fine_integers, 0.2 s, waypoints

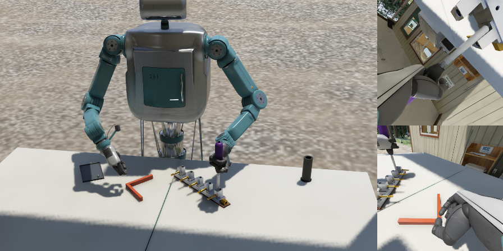R 432 -114 830, -29 44 -85, 92 36 -12, 1, tips 17 35 106, 18 59 108, 6 43 74. L 528 331 939, 81 59 2, -58 80 -12, 0, tips 35 -64 103, 20 -37 68, 5 -37 67. Base. Camera 2022 437 1841, -89 -15 -43, -16 99 -2
43210,-11380,82974,-15084,-21377,-2745,137,1746,3474,10597,1819,5919,10768,583,4303,7428,52780,33142,93882,-5786,14565,4001,0,3525,-6361,10307,1982,-3694,6822,529,-3707,6679,0,0,0

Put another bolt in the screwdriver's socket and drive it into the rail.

42820,-13480,82608,-12850,-23585,-1884,160,1715,3521,10597,1792,5919,10770,568,4312,7449,52780,33142,93393,-5742,14516,4035,0,3441,-6564,10202,2131,-4527,5779,579,-4721,5603,0,1,0
